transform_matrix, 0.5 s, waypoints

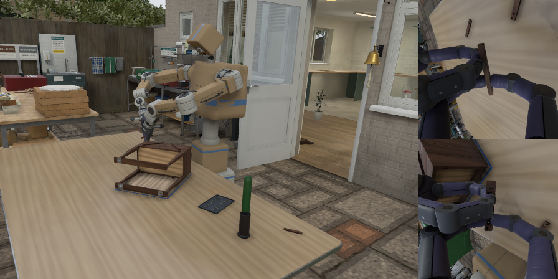R 382 -56 140, 0 71 -70, 0 -70 -71, 4, tips 0 -10 129, 0 11 130. L 407 -62 131, 0 -71 -71, 0 71 -71, 1, tips 0 9 129, 0 -8 129. Base. Camera 880 1717 654, -43 -86 -28, -90 44 4
right matrix: 1.000 0.001 -0.005 0.382 0.004 -0.703 0.711 -0.056 -0.003 -0.711 -0.703 0.140; gripper: 0.004; thumb: 0.000 -0.010 0.129; index: 0.000 0.011 0.130
left matrix: -1.000 -0.004 0.003 0.407 -0.005 0.708 -0.706 -0.062 0.001 -0.706 -0.708 0.131; gripper: 0.001; thumb: 0.000 0.009 0.129; index: 0.000 -0.008 0.129
base: 0.000 0.000 0.000

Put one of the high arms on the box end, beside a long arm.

right matrix: 1.000 0.001 -0.005 0.382 0.005 -0.704 0.711 -0.056 -0.003 -0.711 -0.704 0.141; gripper: 0.018; thumb: 0.000 -0.018 0.129; index: 0.000 0.018 0.130
left matrix: -1.000 -0.004 0.003 0.407 -0.004 0.708 -0.706 -0.062 0.001 -0.706 -0.708 0.131; gripper: 0.000; thumb: 0.000 0.004 0.125; index: 0.000 0.003 0.123
